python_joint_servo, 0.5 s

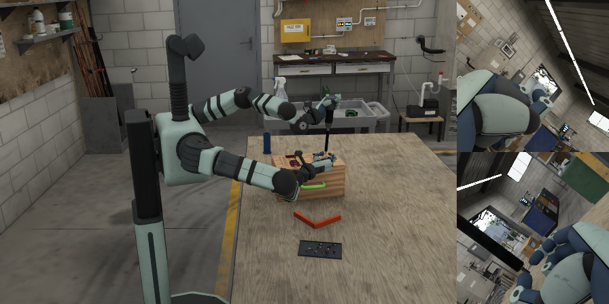R joints 78 37 62 100 -56 35 -13, 614 -61 244, 50 82 26, 86 -50 -8, 6, tips 15 26 90, 15 52 91, 5 37 61, -8 34 55. L joints 114 -15 70 59 60 76 68, 667 -91 462, 87 -43 23, -37 -89 -27, 0, tips 32 -52 87, 17 -31 67, 5 -28 63, -7 -24 58. Torso joints 687. Base. Camera -135 -1635 892, 20 92 -34, 97 -23 -5
right.servo_j([1.366, 0.646, 1.084, 1.746, -0.980, 0.603, -0.221])
right.gripper.move(0.006)
right.move_thumb(0.015, 0.026, 0.090)
right.move_index(0.015, 0.052, 0.091)
right.move_middle(0.005, 0.037, 0.061)
right.move_ring(-0.008, 0.034, 0.055)
left.servo_j([1.989, -0.265, 1.216, 1.038, 1.044, 1.332, 1.192])
left.gripper.move(0.000)
left.move_thumb(0.032, -0.052, 0.087)
left.move_index(0.017, -0.031, 0.067)
left.move_middle(0.005, -0.028, 0.063)
left.move_ring(-0.007, -0.024, 0.058)
torso.move(0.687)
base.move(0.000, 0.000, 0.000)

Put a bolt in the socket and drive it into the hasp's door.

right.servo_j([1.389, 0.747, 1.025, 1.819, -0.952, 0.521, -0.218])
right.gripper.move(0.003)
right.move_thumb(0.014, 0.028, 0.090)
right.move_index(0.015, 0.051, 0.091)
right.move_middle(0.005, 0.036, 0.062)
left.servo_j([2.048, -0.172, 1.174, 1.146, 1.011, 1.291, 1.211])
left.move_thumb(0.029, -0.063, 0.080)
left.move_index(0.016, -0.036, 0.043)
left.move_middle(0.005, -0.037, 0.041)
left.move_ring(-0.007, -0.037, 0.040)
